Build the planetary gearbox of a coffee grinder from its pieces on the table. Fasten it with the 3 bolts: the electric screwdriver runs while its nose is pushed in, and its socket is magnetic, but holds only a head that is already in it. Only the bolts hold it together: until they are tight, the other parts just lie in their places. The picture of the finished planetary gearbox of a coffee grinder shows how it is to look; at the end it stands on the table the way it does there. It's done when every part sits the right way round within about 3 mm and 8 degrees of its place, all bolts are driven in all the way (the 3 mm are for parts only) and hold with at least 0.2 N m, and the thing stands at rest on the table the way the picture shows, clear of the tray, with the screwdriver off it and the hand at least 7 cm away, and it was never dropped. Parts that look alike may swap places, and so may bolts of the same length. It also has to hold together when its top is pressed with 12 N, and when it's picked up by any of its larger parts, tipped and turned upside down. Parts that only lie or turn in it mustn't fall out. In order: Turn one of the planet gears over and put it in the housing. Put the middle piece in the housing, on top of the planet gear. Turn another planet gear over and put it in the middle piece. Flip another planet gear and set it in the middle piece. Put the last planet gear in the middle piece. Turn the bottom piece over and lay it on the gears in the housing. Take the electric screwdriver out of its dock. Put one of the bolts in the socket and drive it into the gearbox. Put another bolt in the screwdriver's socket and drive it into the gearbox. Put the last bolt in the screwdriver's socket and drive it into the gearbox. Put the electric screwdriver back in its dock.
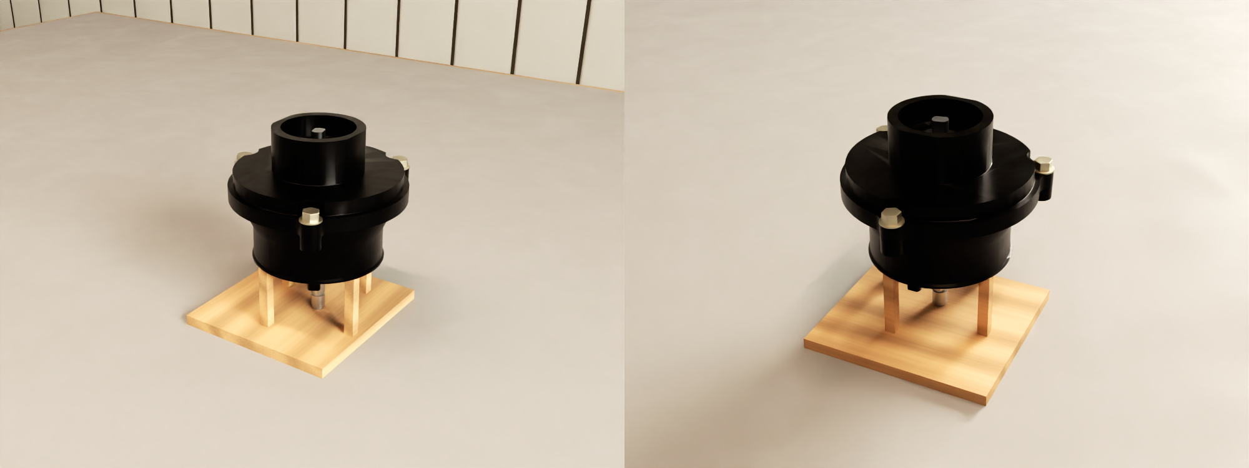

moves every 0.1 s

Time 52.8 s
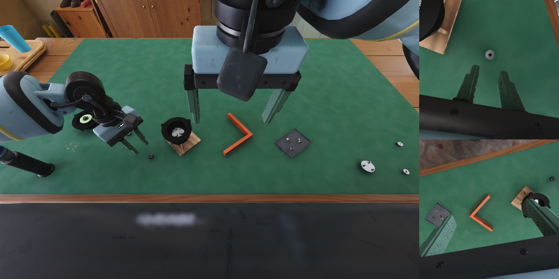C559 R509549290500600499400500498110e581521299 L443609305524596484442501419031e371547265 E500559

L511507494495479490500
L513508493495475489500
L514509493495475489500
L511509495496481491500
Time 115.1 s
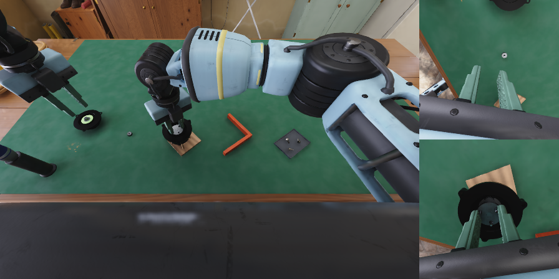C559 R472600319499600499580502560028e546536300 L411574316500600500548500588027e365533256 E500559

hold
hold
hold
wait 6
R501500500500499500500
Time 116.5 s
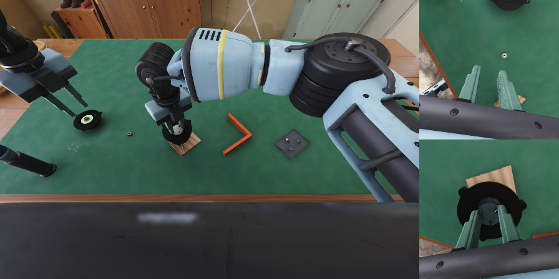C559 R472600319499600499577502563028e547536300 L411574316500600500548500588027e365533256 E500559

R500502500500501500500
R500502500500503500500
R499502500500505500500
R499501500500506500500
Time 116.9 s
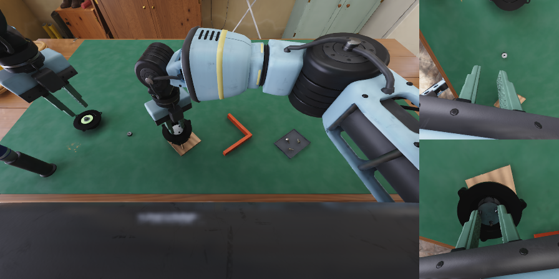C559 R472600319499600499580502560028e546536300 L411574316500600500548500588027e365533256 E500559

R500501499500505500500
R501502499500503500500
hold
R501501500500499500500
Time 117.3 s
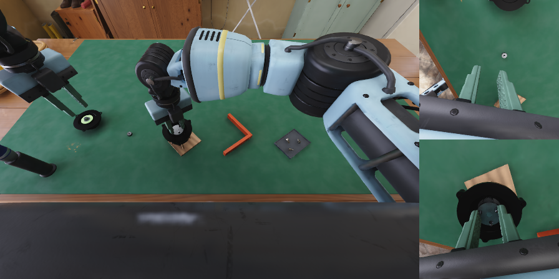C559 R473600319499600499583501556028e547536300 L411574316500600500548500588027e365533256 E500559

R500501500500497500500
R500501500500496499500
hold
R500501499
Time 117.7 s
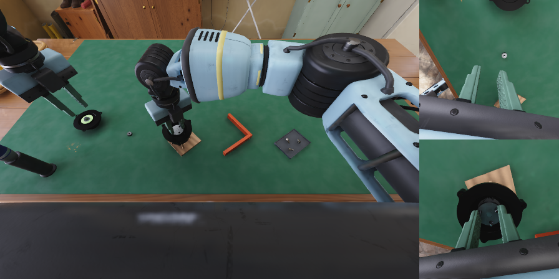C559 R472600319499600499580501560028e547536300 L411574316500600500548500588027e365533256 E500559

hold
hold
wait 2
Re501510500
hold
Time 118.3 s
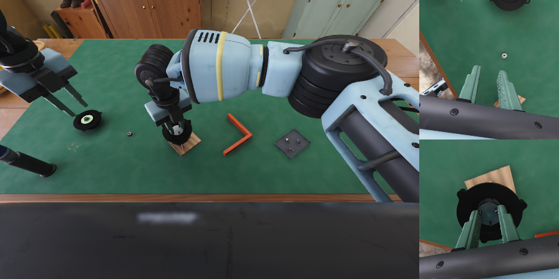C559 R472600319500600500580501560028e547538300 L411574316500600500548500588027e365533256 E500559

hold
hold
hold
R500500499499501500500
R500501499499502500500
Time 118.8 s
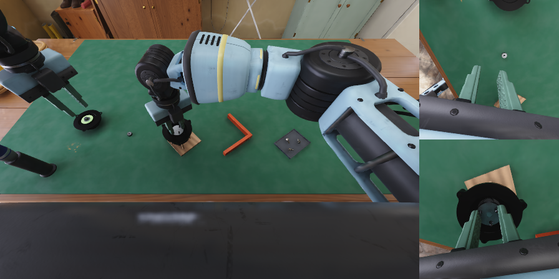C559 R472601319499600499581501559028e547539300 L411574316500600500548500588027e365533256 E500559

R500502499500502500500
hold
R500501499
R500501499
R500502499
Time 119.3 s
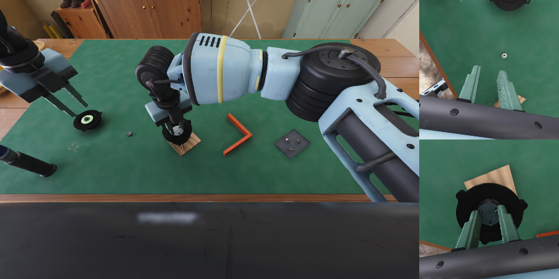C559 R472601319499600500582501558028e547539300 L411574316500600500548500588027e365533256 E500559

hold
hold
R500500498
R500501498
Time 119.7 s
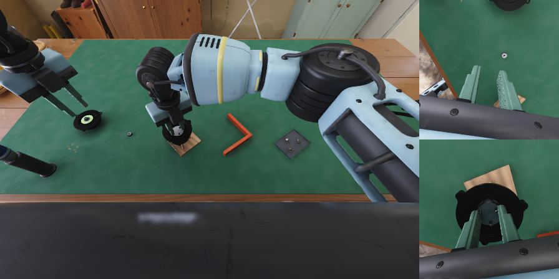C559 R472602319499600500582501558028e547539300 L411574316500600500548500588027e365533256 E500559

R499501499499500500500
hold
R500501499
hold
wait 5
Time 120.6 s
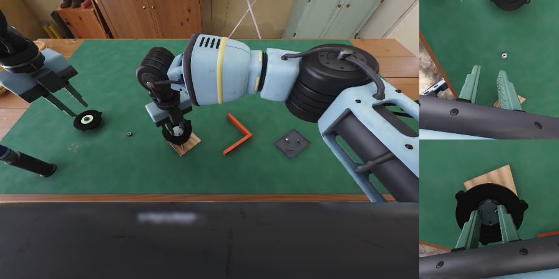C559 R472602319499600499582501558028e547539300 L411574316500600500548500588027e365533256 E500559

Re501509500
R500502500500500500514
R500502500500500500505
hold
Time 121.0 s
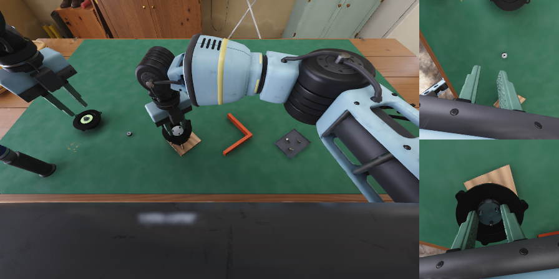C559 R472601319499600499582501558037e547541300 L411574316500600500548500588027e365533256 E500559

hold
R500501500
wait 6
R500499500
R501494500
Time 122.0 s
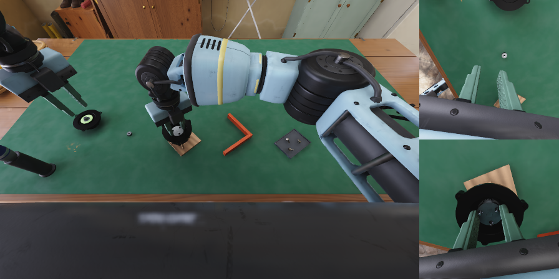C559 R472601319499600499582501558033e547541300 L411574316500600500548500588027e365533256 E500559

R501485500
R500476500
R499474501
R500481500
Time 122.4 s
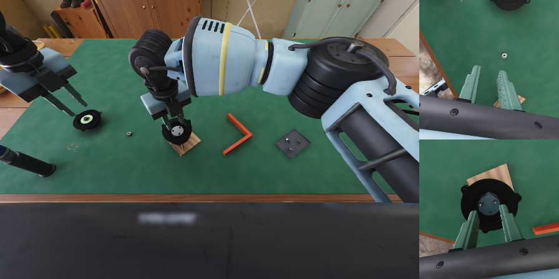C559 R473592319499600499582501558033e547536300 L411574316500600500548500588027e365533256 E500559

R501489500
R501496500
hold
hold
hold
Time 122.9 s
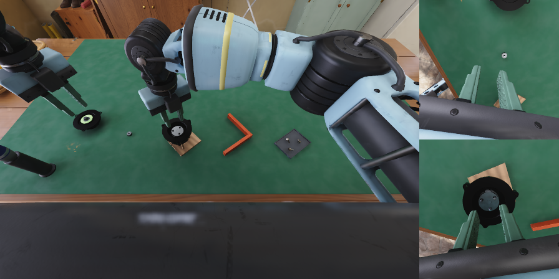C559 R473590319499600499582501558033e548535300 L411574316500600500548500588027e365533256 E500559

hold
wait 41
L501502500
L504507501501500501500
L508514503502500503504
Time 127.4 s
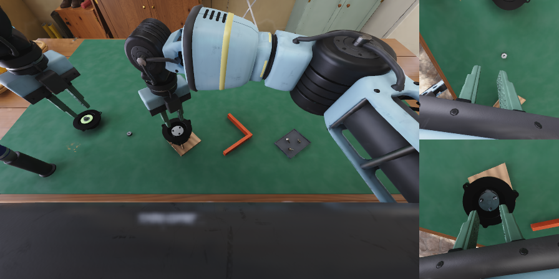C559 R473590319499600499582501558033e548535300 L412576316499600501548500588027e365534256 E500559

L512523504502500504500
L515531506503500506500
L518537508504500507500
L520540508504500507500
